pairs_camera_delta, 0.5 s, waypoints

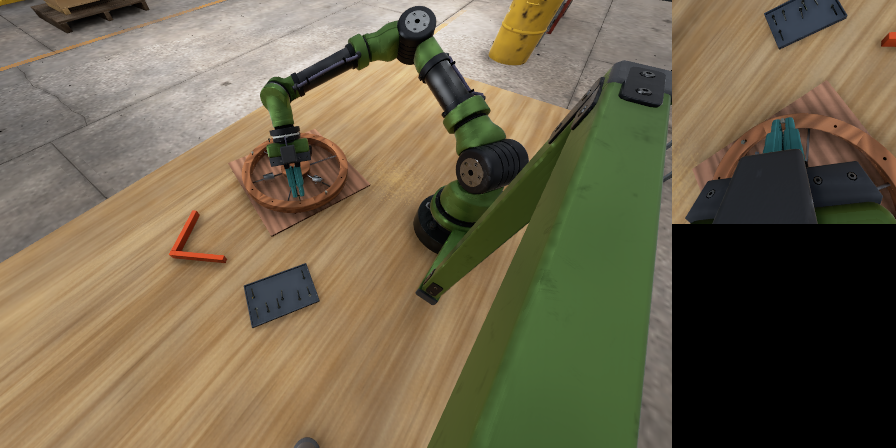R -96 -84 613, 15 91 38, -98 18 -4, 6. Camera 534, 0 -55 -83

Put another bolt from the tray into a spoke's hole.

position x=-1 y=+6 z=+10 rotation rx=-0.5 ry=-1.7 rz=+0.7 grip=-1
